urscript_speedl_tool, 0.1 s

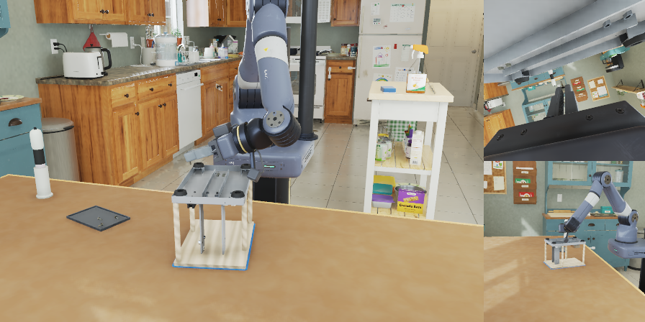R -117 274 992, -90 35 26, -28 -1 -96, 6. Base. Camera 484, 0 28 96, 100 0 0

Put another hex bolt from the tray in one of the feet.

speedl(in_tool([0.055, 0.129, -0.171, -0.02, -0.16, -0.02]), a=5)
rq_move(255)
set_base([0.000, 0.000, 0.00])
